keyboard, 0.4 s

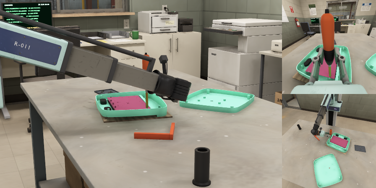R 20 316 1576, -48 1 88, 88 -1 48, 30. Base. Camera 473, 0 23 97, 100 1 0

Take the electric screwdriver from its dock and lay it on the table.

> x30
